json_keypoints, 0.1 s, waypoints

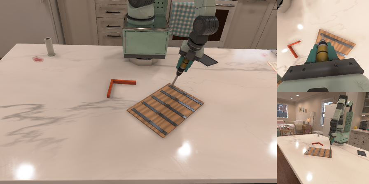R 338 159 150, -18 -20 -96, 27 93 -25, 31. Camera 1155 -93 649, -78 5 -62, 3 100 4
{"arm": {"points": [359.5, 183.5, 265.2, 330.7, 135.9, 155.9, 344.6, 183.0, 143.5]}}

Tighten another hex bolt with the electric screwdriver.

{"arm": {"points": [365.5, 190.1, 262.2, 338.5, 155.5, 150.1, 343.9, 174.0, 144.9]}}
